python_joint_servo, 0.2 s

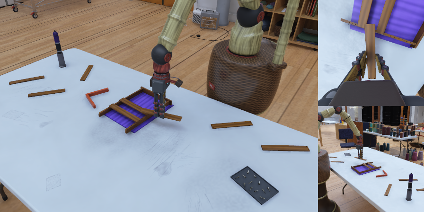R joints -18 27 31 90 1 31 60, 573 179 96, 0 1 -100, -67 -74 -1, 30. Torso joints 255. Base. Camera 941 1106 828, -29 -76 -58, -93 36 0
arm.servo_j([-0.314, 0.473, 0.545, 1.572, 0.013, 0.545, 1.046])
arm.gripper.move(0.030)
torso.move(0.255)
base.move(0.000, 0.000, 0.000)

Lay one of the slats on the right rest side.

arm.servo_j([-0.217, 0.448, 0.558, 1.601, 0.013, 0.530, 1.045])
arm.gripper.move(0.025)
